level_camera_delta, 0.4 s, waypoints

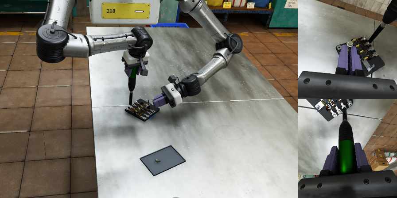R -11 669 1130, -14 96 23, -85 0 -52, 31. L 101 792 1084, -87 37 -34, -37 0 93, 4. Base. Camera 867, 5 58 81, 100 -9 0

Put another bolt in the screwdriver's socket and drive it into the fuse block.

R501504499499500499469 L501500500500500500496 B500500500
